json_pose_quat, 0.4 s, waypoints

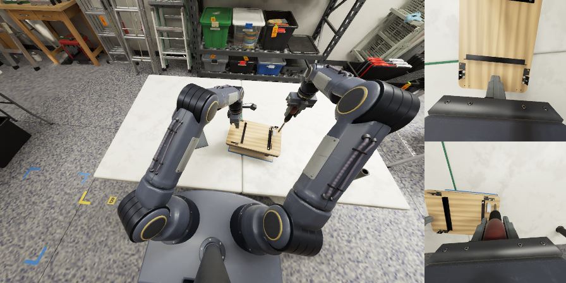R 579 -348 253, 1 0 -100, -1 -100 0, 35. L 560 -91 147, -4 -20 -98, -98 18 0, 0. Base. Camera 43 4 798, 52 5 -85, 10 -100 0
{"right": {"position": [0.579, -0.348, 0.253], "rotation": [0.002, -1.000, 0.005, -0.007], "gripper": 0.035}, "left": {"position": [0.560, -0.091, 0.147], "rotation": [0.080, 0.637, -0.764, 0.066], "gripper": 0.000}, "base": [0.000, 0.000, 0.000]}

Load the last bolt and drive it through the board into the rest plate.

{"right": {"position": [0.578, -0.350, 0.252], "rotation": [0.013, -1.000, 0.005, -0.006], "gripper": 0.000}, "left": {"position": [0.559, -0.091, 0.147]}}
